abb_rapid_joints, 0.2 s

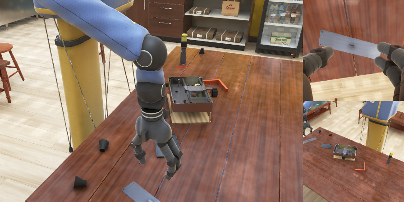R joints 78 77 -104 78 -62 5 105, 631 -807 151, 5 5 -100, 97 -23 3, 80, tips 0 -49 178, 15 54 180, -15 53 180. Torso joints 890. Base. Camera 850 -1467 757, -29 82 -48, 94 34 1
MoveAbsJ [78.1,77.4,-103.5,78.1,-61.9,4.6,105.2], vmax, fine, tool0;
g_MoveTo 80.4;
Set_thumb [0.0,-49.3,178.1];
Set_index [15.2,53.9,179.6];
Set_middle [-15.2,53.4,179.7];
Set_torso [890.0];
Set_base [0.0,0.0,0.0];

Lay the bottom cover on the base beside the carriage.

MoveAbsJ [77.9,77.0,-104.3,77.3,-61.3,5.1,95.4], vmax, fine, tool0;
g_MoveTo 56.2;
Set_thumb [0.0,-35.3,174.1];
Set_index [15.2,37.9,176.6];
Set_middle [-15.2,38.4,176.7];
Set_torso [891.0];
